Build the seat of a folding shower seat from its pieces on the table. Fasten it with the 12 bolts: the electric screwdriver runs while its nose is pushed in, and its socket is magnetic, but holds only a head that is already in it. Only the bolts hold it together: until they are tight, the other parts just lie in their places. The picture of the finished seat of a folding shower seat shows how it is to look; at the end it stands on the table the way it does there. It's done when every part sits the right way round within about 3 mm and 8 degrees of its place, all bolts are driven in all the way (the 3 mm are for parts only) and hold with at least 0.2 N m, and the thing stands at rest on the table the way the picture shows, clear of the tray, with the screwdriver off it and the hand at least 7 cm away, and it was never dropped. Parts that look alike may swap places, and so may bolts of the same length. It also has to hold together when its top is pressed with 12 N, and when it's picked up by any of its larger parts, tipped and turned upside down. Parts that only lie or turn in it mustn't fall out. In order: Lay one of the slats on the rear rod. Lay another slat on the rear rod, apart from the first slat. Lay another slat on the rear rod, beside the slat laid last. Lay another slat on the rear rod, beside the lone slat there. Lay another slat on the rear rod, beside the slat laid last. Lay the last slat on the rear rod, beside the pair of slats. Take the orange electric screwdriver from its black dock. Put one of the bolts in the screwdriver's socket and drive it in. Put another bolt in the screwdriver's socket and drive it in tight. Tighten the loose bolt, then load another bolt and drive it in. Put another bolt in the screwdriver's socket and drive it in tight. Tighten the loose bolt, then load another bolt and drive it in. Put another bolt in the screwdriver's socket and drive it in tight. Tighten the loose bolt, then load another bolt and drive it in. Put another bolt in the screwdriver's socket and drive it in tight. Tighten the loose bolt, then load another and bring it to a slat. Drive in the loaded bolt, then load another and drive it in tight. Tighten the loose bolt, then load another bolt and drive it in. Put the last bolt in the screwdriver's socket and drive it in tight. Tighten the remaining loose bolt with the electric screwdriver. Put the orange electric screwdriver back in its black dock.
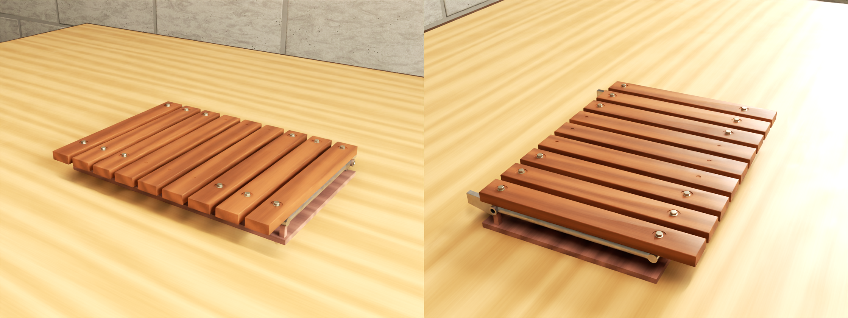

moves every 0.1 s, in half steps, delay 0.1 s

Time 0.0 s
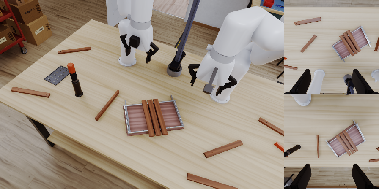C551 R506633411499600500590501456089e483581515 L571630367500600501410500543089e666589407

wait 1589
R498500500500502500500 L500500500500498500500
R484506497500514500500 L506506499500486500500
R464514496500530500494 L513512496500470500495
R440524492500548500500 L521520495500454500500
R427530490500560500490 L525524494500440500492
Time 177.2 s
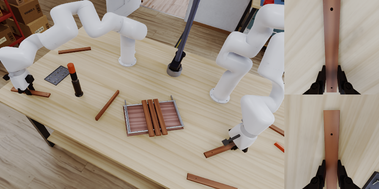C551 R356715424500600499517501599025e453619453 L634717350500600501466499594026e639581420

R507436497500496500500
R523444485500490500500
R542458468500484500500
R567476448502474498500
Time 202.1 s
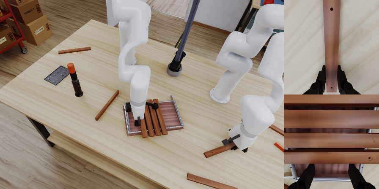C551 R509711382499600501517501401076e501590468 L634717350500600501466499594026e639581420

R490478498 L500462498
R488456498 L499442496500502502500
R490440498500504498503 L496434501502504502500
R496440501499514494503 L485440508503514509500
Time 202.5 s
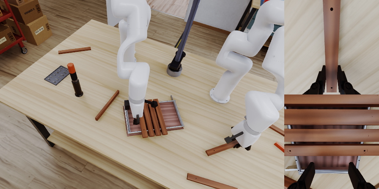C551 R507703382500600501516501401076e499588472 L633707350500600501468499595026e646580430

R499452506500532490496 L471452514503526517500e540502543
R504474513500548486500 L456468519506538527500
R506484511499558482496 L444474521506548535500
R506490513499566480500 L437476526506556539500
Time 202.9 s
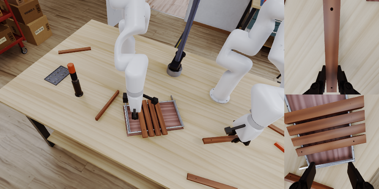C551 R507696384509600498485500401070e497585478 L625699353483598506494493600026e653580436

R506490513502568478500 L437476528503558541500
R508490511504568476500 L435474528499556544500
R506492511506566477496 L437474524496554546500
R510492514506564477500 L437476526492552547500e523504484
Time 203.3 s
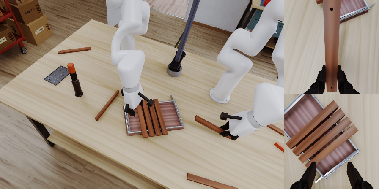C551 R509694386522597494445507417069e496584481 L613694358462591516531497595026e656581436

R508490511508564475500 L437476526490550549500
R506490513510564473500 L437476528486546550500
R506490513513564472496 L435472528483546552500
R510490514515560472500 L439474526479542553500
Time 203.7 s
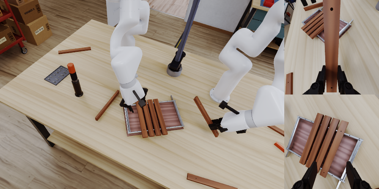C551 R511692389536592486414527457062e494582487 L598688365437573527562525574026e661582431

R508490513519560471500 L439476524477538555500e507504467
R508490511519560469500 L439478524474534557500
R506490513521558469495 L439476526473532556500
R508490513524556467500 L439474526471528556500e511510457
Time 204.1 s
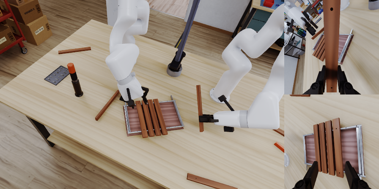C551 R512690391547586481412547497061e493581490 L587684369422553534563558552026e662583426

R508488513526558466500 L435474526470524558500
R510490516528556466500 L437474524468520560500
R508488513528554466496 L439476524466516559500
R506488511530550464500 L442478523467512555500
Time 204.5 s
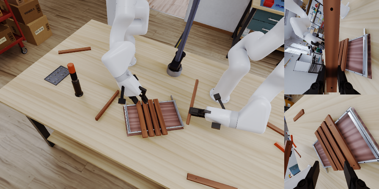C551 R514688394557578475433562541056e492580494 L573678374412526539537589525026e667587416

R506490511530550462500 L439478526467510553500
R506488511533548461500 L432482531472508544500
R508490515535546461496 L423486540483506532500
R506488513537544461500 L414492543491502517500
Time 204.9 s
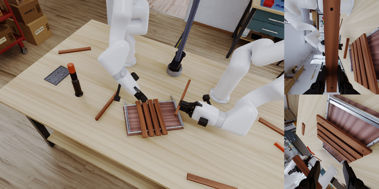C551 R515685397568566469477559577048e491580497 L557674381410501543502600502026e680603396

R506488513539542460500 L410498544
R506490513539540460500 L423498538
R508490513541540458500 L440496531
R508488511543538458500 L467498515498498498500
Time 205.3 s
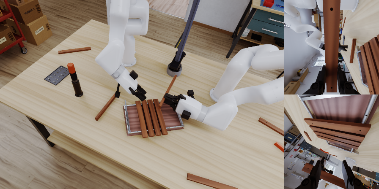C551 R517683400576555465518534592049e490580498 L541673389410499543499600501026e674609385

R506488513543534458497 L487498506
R506488513544532456500
R506490513546530455500
R506490511548528455500
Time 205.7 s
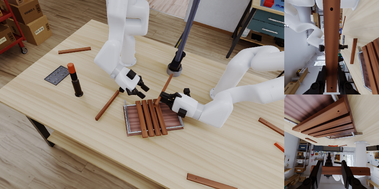C551 R518680402582543462545493589046e489580498 L539673390410500543500600500026e673609385

R506488511548526455500
R506488513548524455500
R506488513548522455500
R506490515550520454500
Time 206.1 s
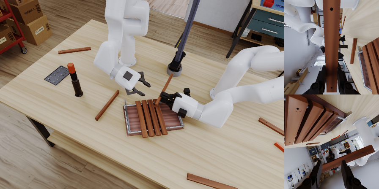C551 R519678404586531459551454573046e489580497 L539673390410500543500600500026e673609385

R508492515550516454500
R506490513550514454500
R506488513550512454500
R506488513550510454500
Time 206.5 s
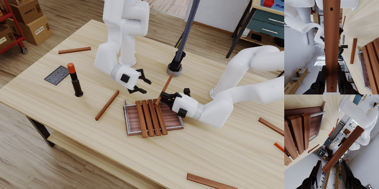C551 R520676408589516458534414538046e488581493 L539673390410500543500600500026e674608385

R506490513552508452500
R509490508546506457500
R518492503538504464500
R529494495526502476500
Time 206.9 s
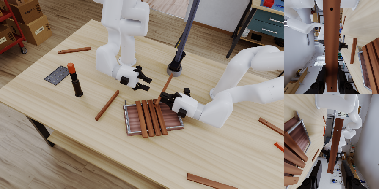C551 R523674409590504457506400504046e487582488 L539673390410500543500600500026e674608385

R536498488
R530500489
hold
R500500498500502500500
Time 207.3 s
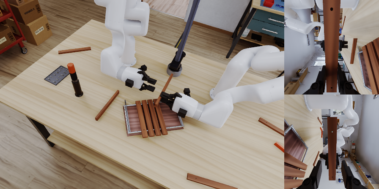C551 R528674408590502457501400499046e489582487 L539673390410500543500600500026e673609385

R500500500
hold
hold
hold
Le489488504
